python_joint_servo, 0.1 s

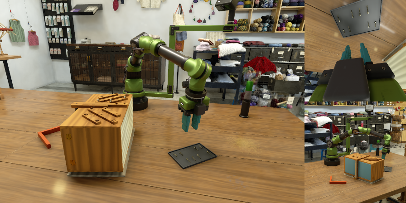R joints -22 55 35 61 -53 98 -13, 391 337 92, -18 -6 -98, 57 -82 -5, 31. Camera 1021 324 400, -93 -19 -33, -21 98 1
arm.servo_j([-0.386, 0.956, 0.610, 1.060, -0.927, 1.712, -0.224])
arm.gripper.move(0.031)

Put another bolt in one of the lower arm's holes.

arm.servo_j([-0.449, 1.023, 0.588, 1.043, -0.966, 1.626, -0.207])
